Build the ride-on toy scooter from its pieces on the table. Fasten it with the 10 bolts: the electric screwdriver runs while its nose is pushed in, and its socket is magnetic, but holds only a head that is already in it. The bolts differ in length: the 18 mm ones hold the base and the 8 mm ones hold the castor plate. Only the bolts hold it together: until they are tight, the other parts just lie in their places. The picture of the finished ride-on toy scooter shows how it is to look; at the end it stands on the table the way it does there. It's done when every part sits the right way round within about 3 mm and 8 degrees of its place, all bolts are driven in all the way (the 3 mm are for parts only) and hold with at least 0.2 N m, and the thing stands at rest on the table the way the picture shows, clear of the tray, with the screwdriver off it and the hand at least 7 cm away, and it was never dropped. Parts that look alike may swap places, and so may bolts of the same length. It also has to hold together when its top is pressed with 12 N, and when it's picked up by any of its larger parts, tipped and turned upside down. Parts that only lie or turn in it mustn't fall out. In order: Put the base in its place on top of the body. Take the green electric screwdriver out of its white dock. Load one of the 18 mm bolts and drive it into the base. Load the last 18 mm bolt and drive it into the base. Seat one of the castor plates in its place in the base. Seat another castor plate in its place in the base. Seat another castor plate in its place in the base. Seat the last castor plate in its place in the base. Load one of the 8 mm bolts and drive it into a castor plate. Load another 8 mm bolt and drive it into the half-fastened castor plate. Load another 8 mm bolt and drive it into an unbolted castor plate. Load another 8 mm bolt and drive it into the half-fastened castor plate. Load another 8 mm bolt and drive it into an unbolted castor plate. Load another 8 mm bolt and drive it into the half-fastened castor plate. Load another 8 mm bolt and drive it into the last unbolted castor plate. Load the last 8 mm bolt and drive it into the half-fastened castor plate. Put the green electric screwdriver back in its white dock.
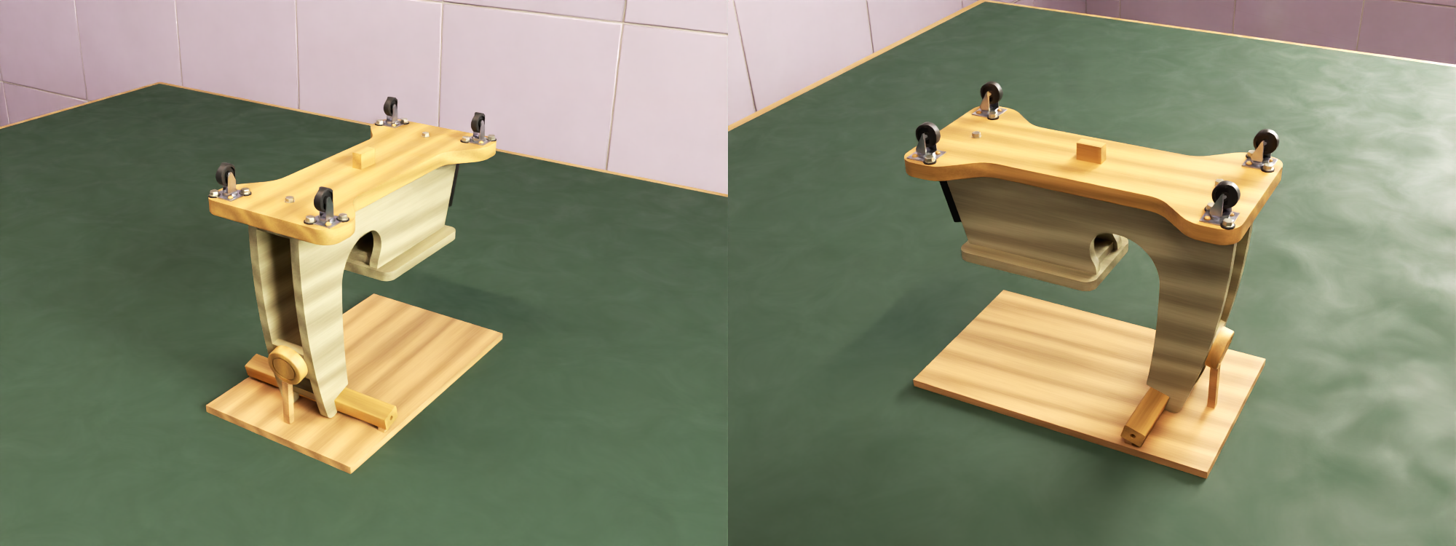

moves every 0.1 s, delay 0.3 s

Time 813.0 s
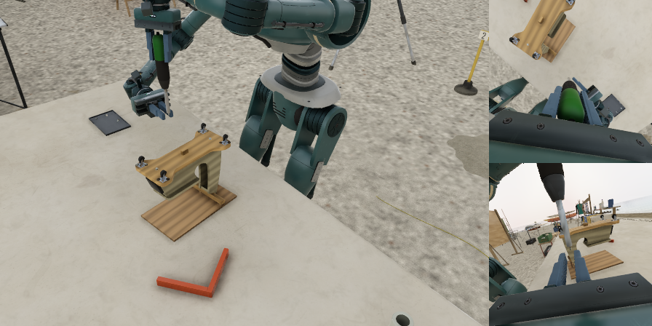C536 R444654522561499421421500439015e441634631 L443612520496599486405501532034e500565475

hold
hold
hold
hold
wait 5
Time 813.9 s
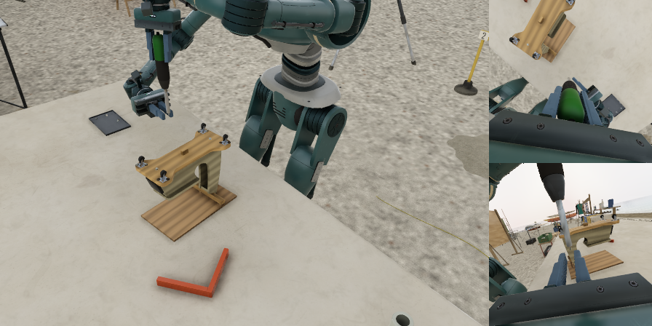C536 R444654522561499421421500439015e441634631 L443612520496599486405501532034e500565475

hold
hold
hold
hold
hold
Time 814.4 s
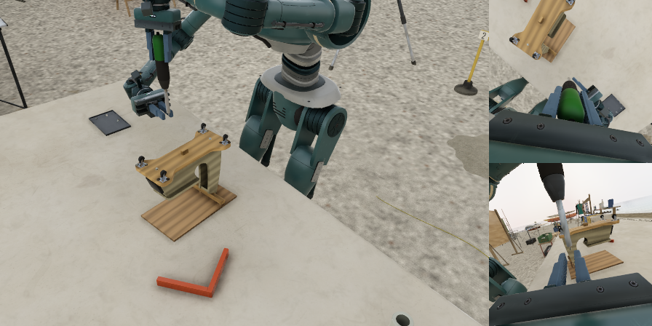C536 R444654522561499421421500439015e441634631 L443612520496599486405501532034e500565475

hold
hold
hold
hold
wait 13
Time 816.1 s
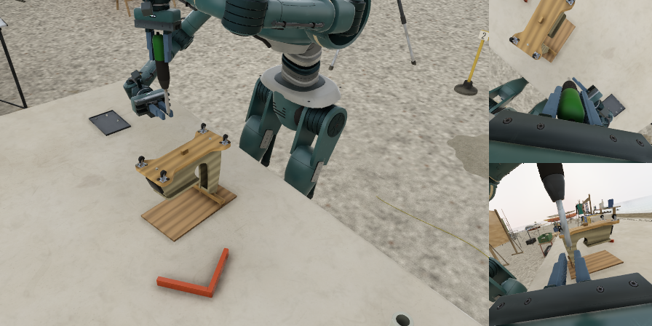C536 R444654522561499421421500439015e441634631 L443612520496599486405501532034e500565475

hold
hold
hold
hold
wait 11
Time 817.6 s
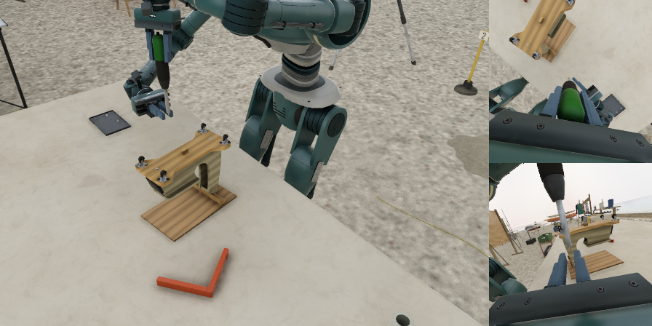C536 R444654522561499421421500439015e441634631 L443612520496599486405501532034e500565475

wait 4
R499500502 L501497499
R496501506 L501492497
R491503510501503497500 L502489489
R484504513505511490500 L503490473
R477506515509519482503 L504492459
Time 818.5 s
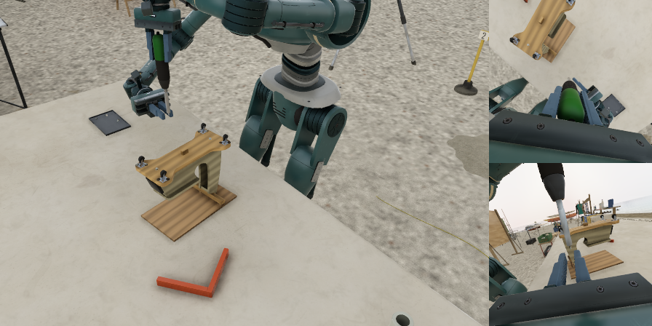C536 R444654523561499421421500439015e441634631 L443611519496599486405501532034e500565475

R473507516511525475500 L505493451
R471509517512527472500 L506494448
R472511518512527471495 L505494447
R473512518512526470500e514491528 L504493446
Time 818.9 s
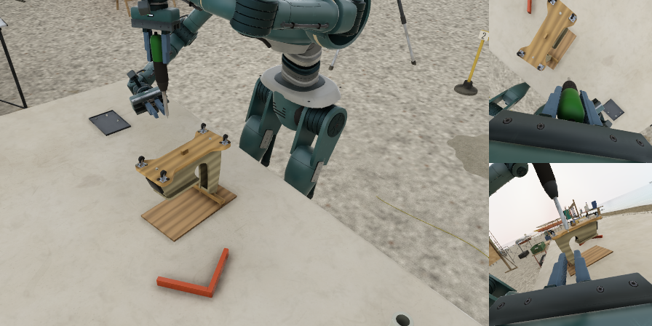C536 R436657529544496410413520456018e444634639 L444608506496599486405501532034e505564469

R473512518511526469500 L504493447
R473512518510527469500 L505492448
R474512519509527469500 L505491449
R474512520508527469500 L506491450
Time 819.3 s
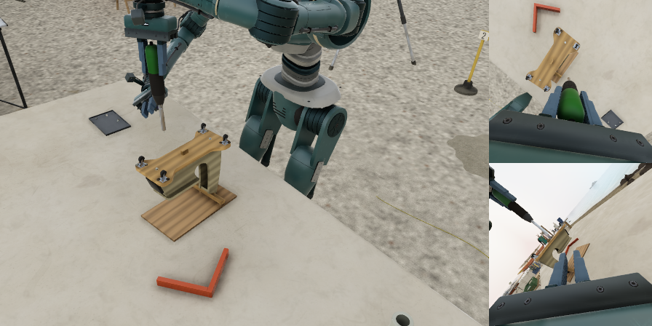C536 R424661536505502400422563497013e452631652 L445605483496599486405501532034e514564460

R474512521508527469500 L506493449
R476512521508527469503 L506495450
R477513522507527469500 L506495454
R477514523507528470496 L505498464
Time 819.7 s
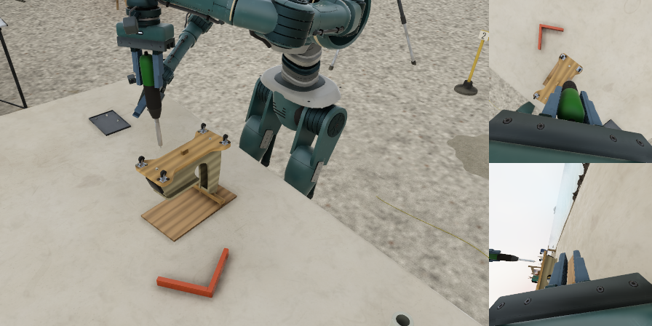C536 R413666545470519406464589530013e458629659 L447602462496599486405501532034e521564455

R477514523507528470500 L503504480
R477514523507528470500e499510490 L501508493
R478514523508529471500 L500505499
R480514524508529471500
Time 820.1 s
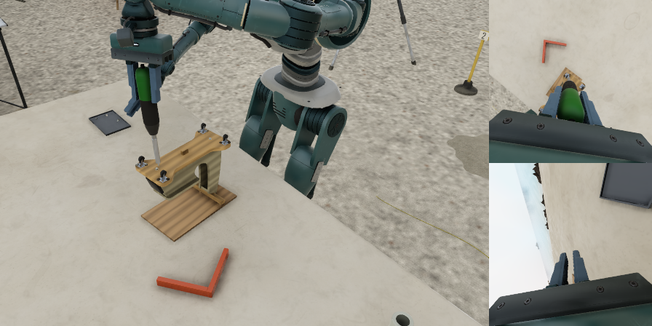C536 R403671555451546426521589541012e462630661 L449602444496599486405501532034e525564453

R481514524508530471500
R482514524509530472503
R484513524510530472500
R484512524511530473495
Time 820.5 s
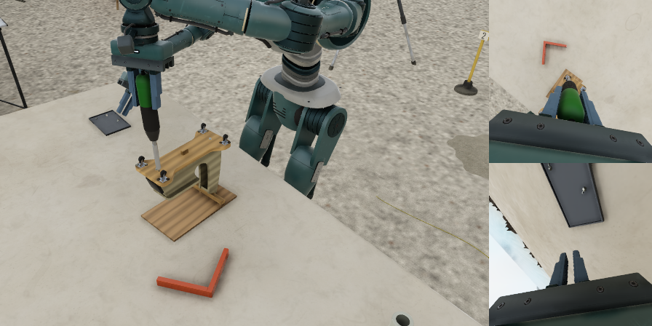C536 R394677565452574453571564528012e460634656 L449604443496599486405501532034e525565452

R484511524512530473500
R487512522512528474500
R491515517512525477500
R495518511510519483500
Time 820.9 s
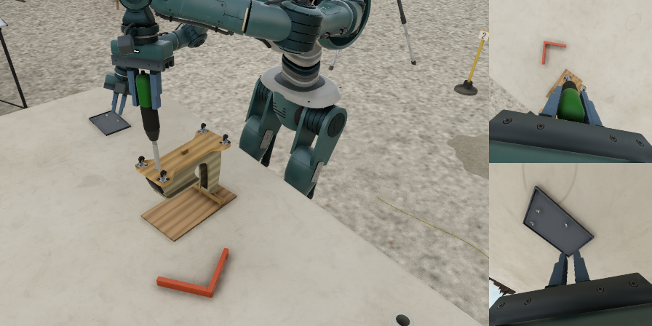C536 R387683575472594482596527495009e452637644 L449604443496599486405501532034e525565452

R498518506506510492500
R500514503502503498500
hold
hold
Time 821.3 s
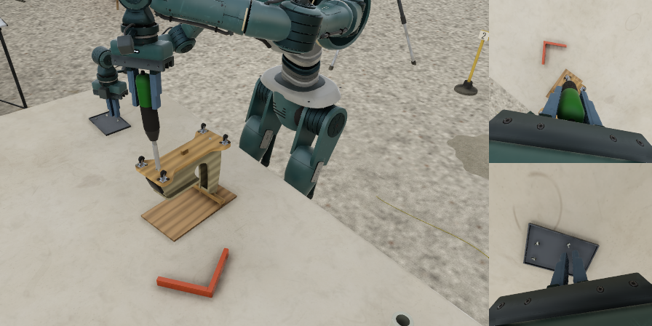C536 R384690581500600501594501465009e442636629 L449604443496599486405501532034e525565452

hold
hold
hold
hold
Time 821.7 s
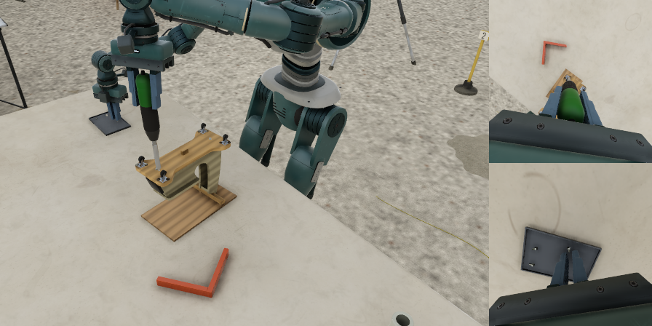C536 R384692582500600502593501464009e442637628 L449604443496599486405501532034e525565452

hold
hold
hold
hold
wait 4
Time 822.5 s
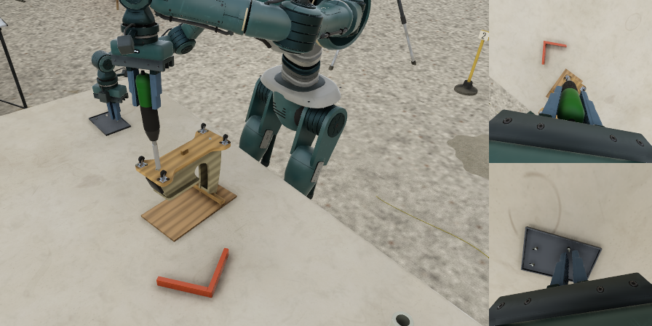C536 R384692582500600502593501464009e442637628 L449604443496599486405501532034e525565452

hold
hold
hold
hold
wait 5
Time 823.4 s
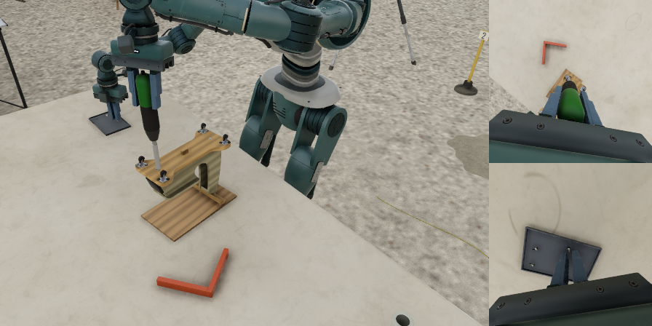C536 R384692582500600502593501464009e442637628 L449604443496599486405501532034e525565452

hold
hold
hold
hold
hold
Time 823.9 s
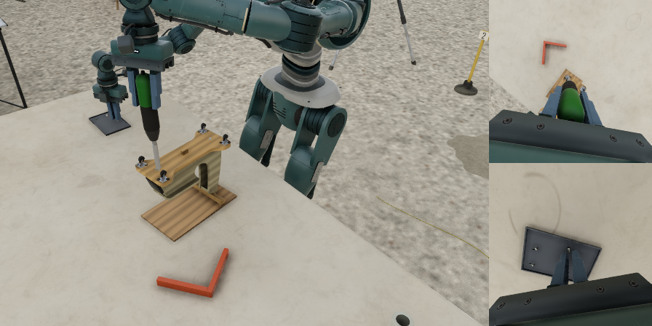C536 R384692582500600502593501464009e442637628 L449604443496599486405501532034e525565452

hold
L500499501
L499501501
L497503502
L497505502
L498505501
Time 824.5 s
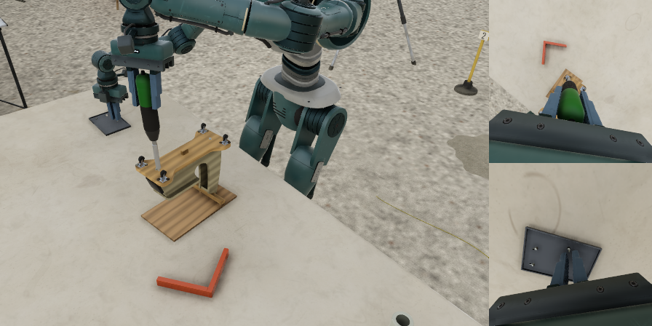C536 R384692582500600502593501464009e442637628 L449604443496599486405501532034e525565452

L500505500
L500505500
L500505501
L500505501
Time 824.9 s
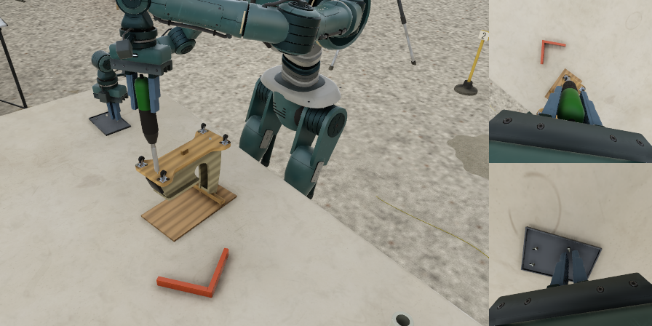C536 R384692582500600502593501464009e442637628 L448606443496599486405501532034e524566452

L500505500
L500505500
L501504500
L501504500
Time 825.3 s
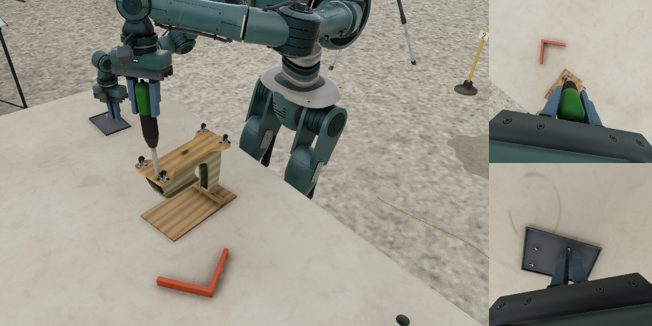C536 R384692582500600502593501464009e442637628 L448609444496599486405501532034e525568452

L500504500
L499505501
L500499500
L500498500
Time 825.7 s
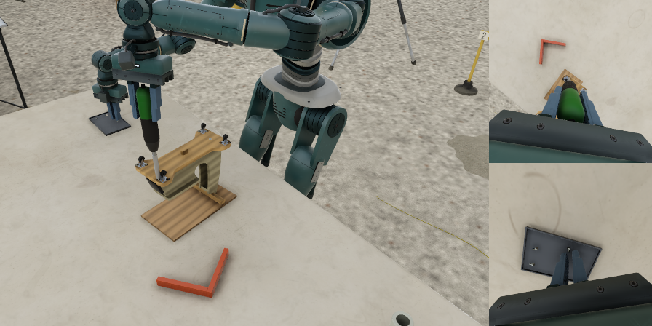C536 R384692582500600502593501464009e442637628 L448612443496599486405501532034e525569452

hold
hold
hold
hold
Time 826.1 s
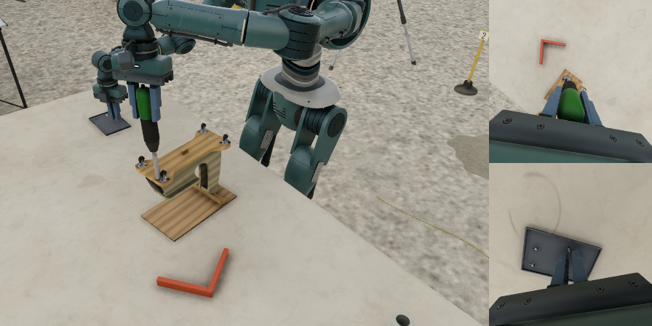C536 R384692582500600502593501464009e442637628 L448612443496599486405501532034e525569452

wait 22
L500502501
L500507501
L500510500
hold
L500505500
hold
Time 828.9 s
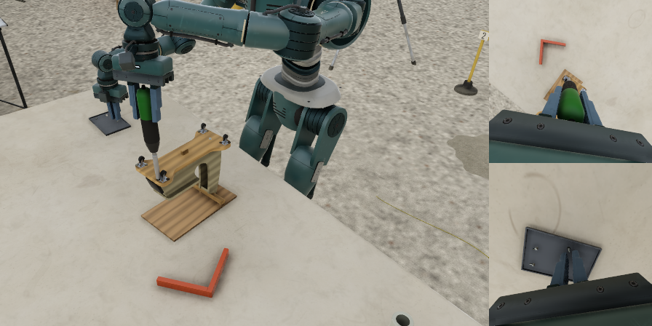C536 R384692582500600501593501464009e442637628 L448613444496599485405501532034e525569452

L500506500
hold
hold
L500507500
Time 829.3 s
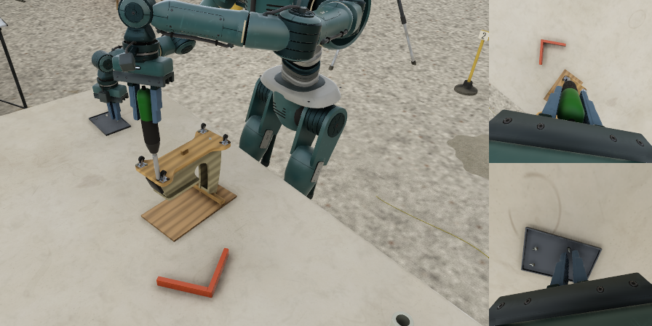C536 R384692582500600501593501464009e442637628 L448613444496599485405501532034e525569452

hold
hold
hold
hold
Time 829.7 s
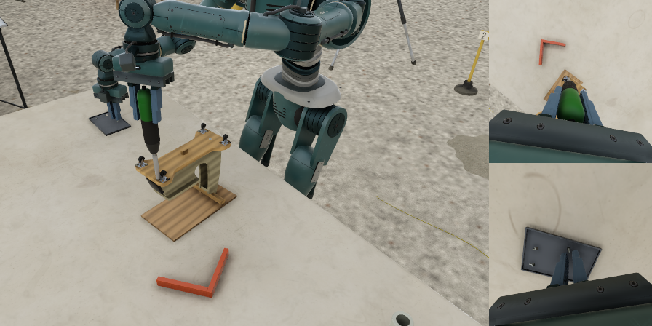C536 R384692582500600501593501464009e442637628 L448613444496599485405501532034e525569451

hold
hold
L499506500
hold
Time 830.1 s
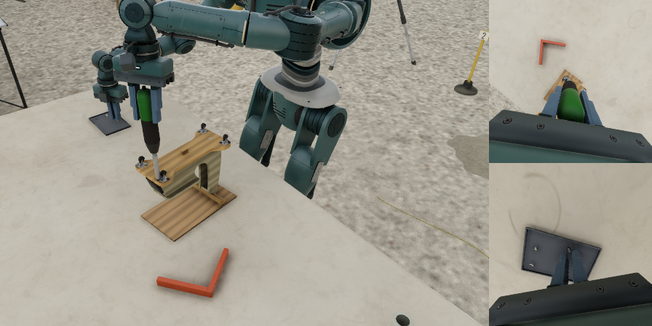C536 R384692582500600501593501464009e442637628 L448613444496599485405501532034e525570451

L500507500
hold
hold
hold
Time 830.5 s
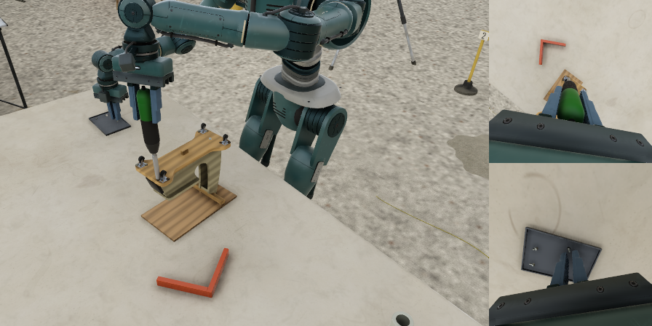C536 R384692582500600501593501464009e442637628 L448613444496599485405501532034e525569452

hold
hold
hold
hold
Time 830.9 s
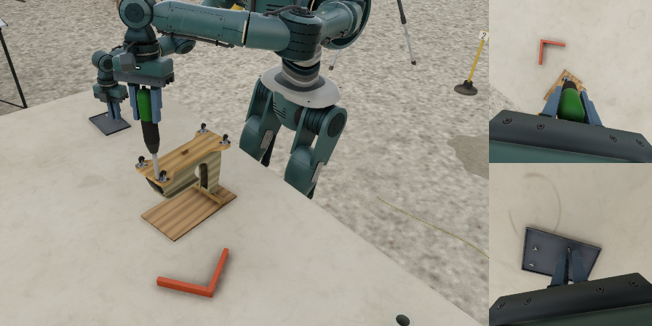C536 R384692582500600501593501464009e442637628 L448613444496599485405501532034e525570451

hold
hold
hold
hold
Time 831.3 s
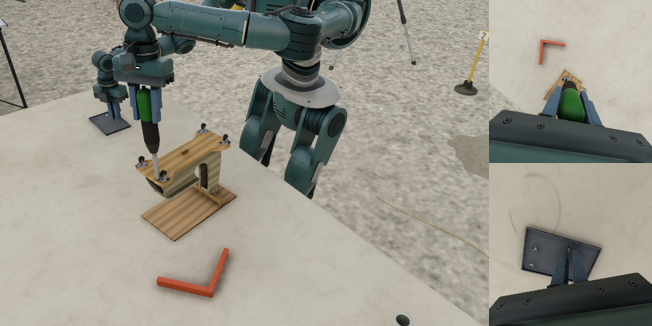C536 R384692582500600501593501464009e442637628 L448613444496599485405501532034e525570451

Le499509499
hold
hold
hold
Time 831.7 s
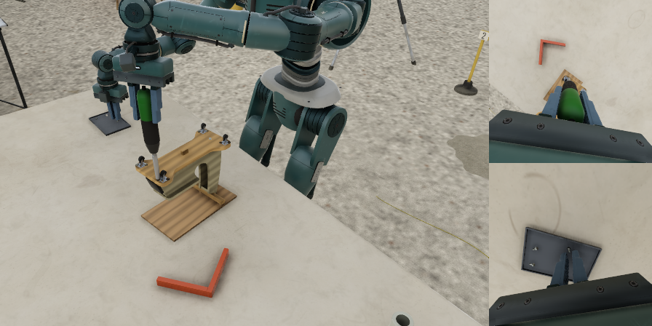C536 R384692582500600501593501464009e442637628 L448613444496599485405501532034e525570451

hold
hold
hold
hold
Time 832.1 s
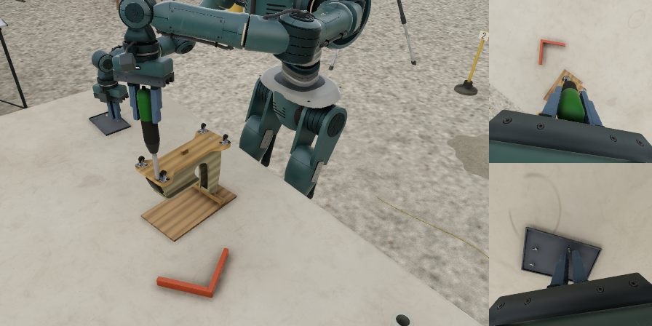C536 R384692582500600501593501464009e443637628 L448613444496599485405501532034e525571451

hold
hold
hold
hold
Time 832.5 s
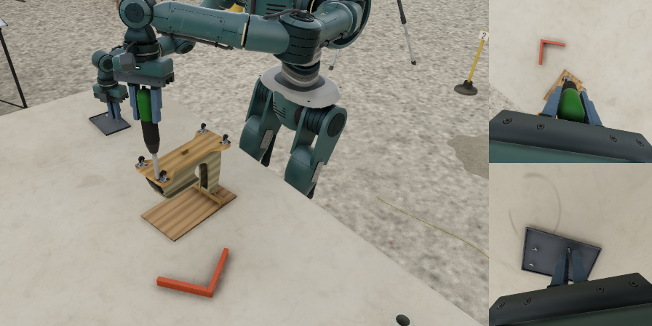C536 R384692582500600501593501464009e443637628 L448613444496599485405501532034e525571451

hold
hold
hold
hold
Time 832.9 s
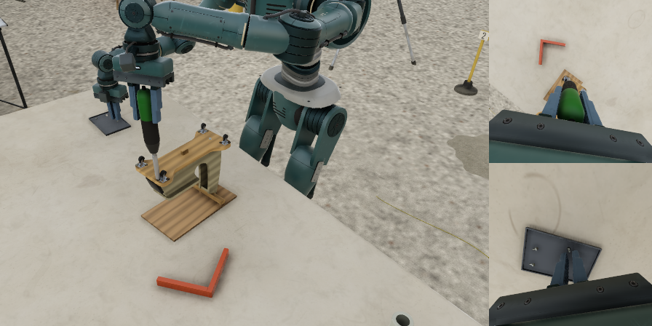C536 R384692582500600501593501464009e443637628 L448613444496599485405501532034e525571451

L500506501
L500507501
hold
hold
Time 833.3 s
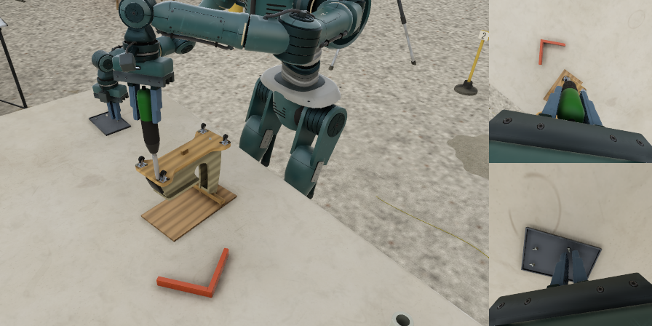C536 R384692582500600501593501464009e443637628 L448613444496599485405501532034e525571451

hold
hold
hold
hold
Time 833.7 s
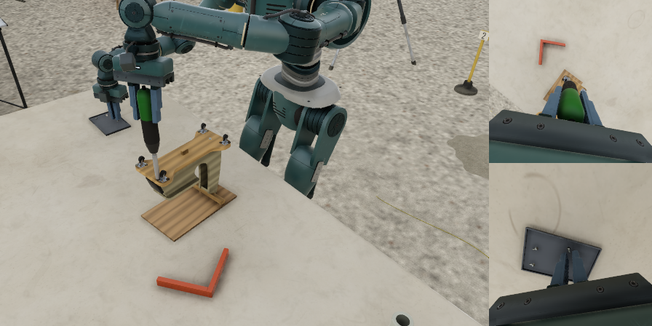C536 R384692582500600501593501464009e443637628 L448613444495599485405501532034e525571451

hold
hold
hold
hold
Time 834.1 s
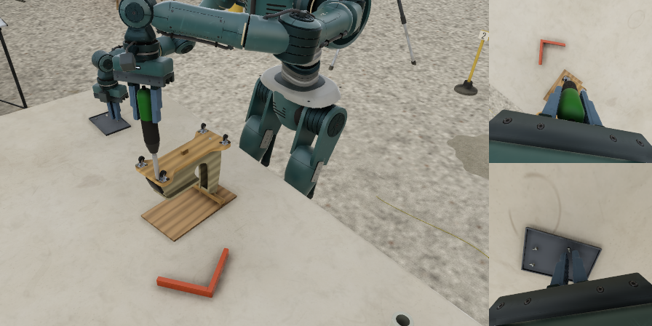C536 R384692582500600501593501464009e443637628 L448613444495599485405501532034e525571451

hold
hold
hold
hold
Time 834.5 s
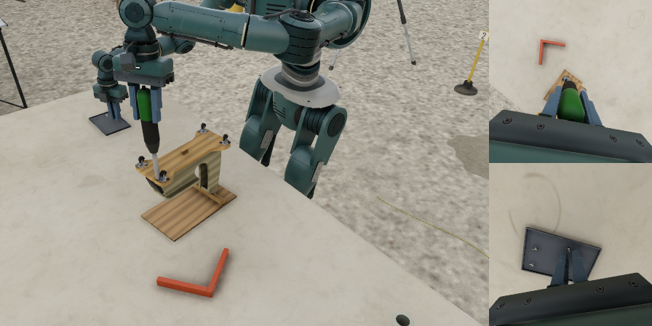C536 R384692582500600501593501464009e443637628 L448613444495599485405501532034e525571451

hold
hold
hold
hold
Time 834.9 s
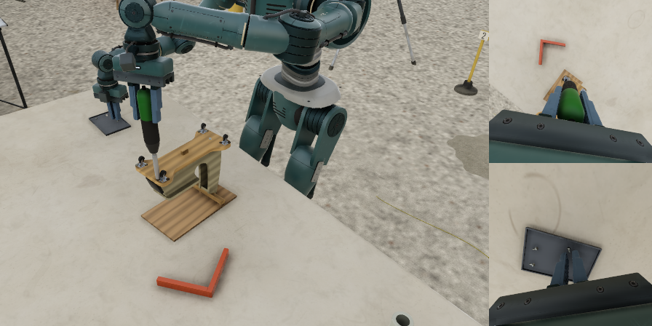C536 R384692582500600501593501464009e443637628 L448613444495599485405501532034e525571451

hold
hold
hold
hold
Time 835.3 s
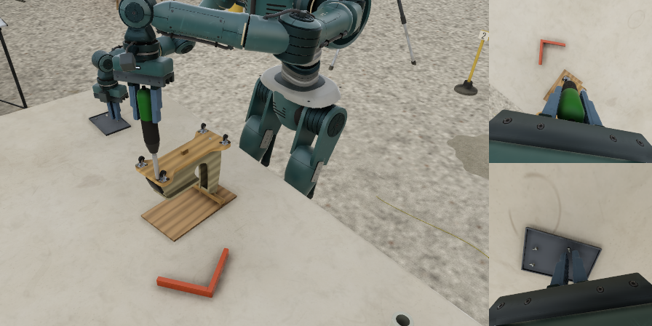C536 R384692582500600501593501464009e443637628 L448613444495599485405501532034e525571451

hold
hold
hold
hold
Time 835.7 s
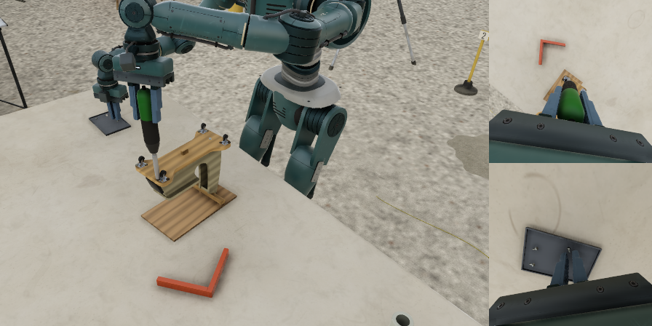C536 R384692582500600501593501464009e443637628 L448613444495599485405501532034e525571451

hold
hold
hold
hold
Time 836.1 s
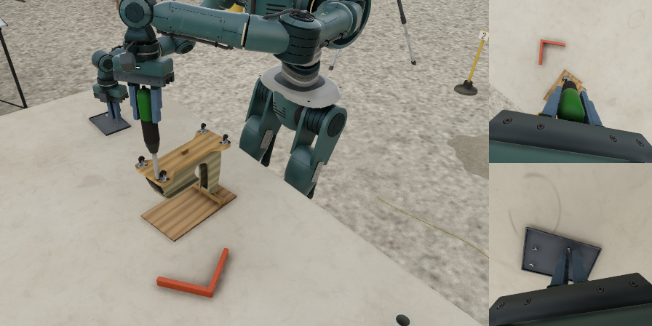C536 R384692582500600501593501464009e443637628 L448613444495599485405501532034e525571451

hold
hold
hold
hold
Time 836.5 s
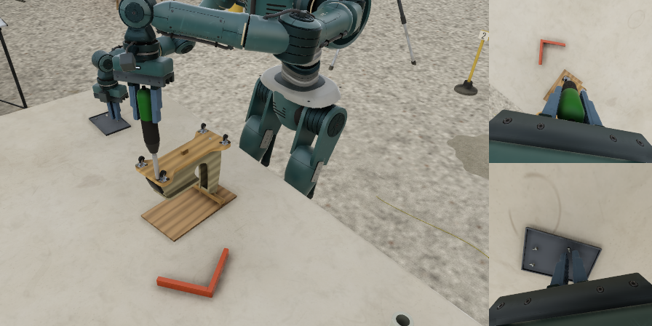C536 R384692582500600501593501464009e443637628 L448613444495599485405501532034e525571451

hold
hold
hold
hold
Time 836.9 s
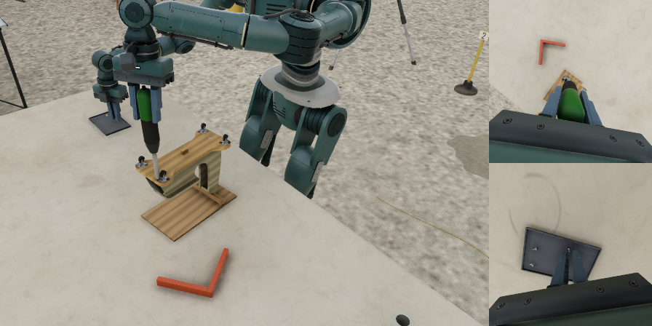C536 R384692582500600501593501464009e443637628 L448613444495599485405501532034e525571451

hold
hold
hold
hold
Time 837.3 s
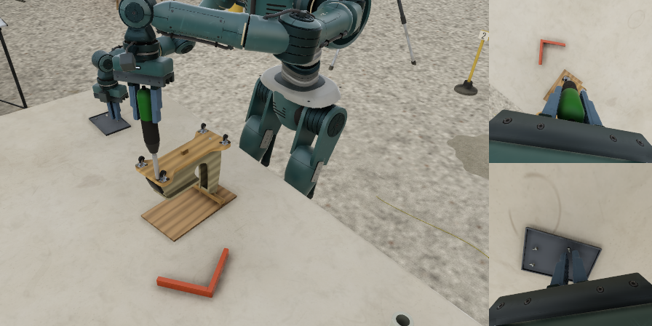C536 R384692582500600501593501464009e443637628 L448613444495599485405501532034e525571451

hold
hold
hold
L500506500
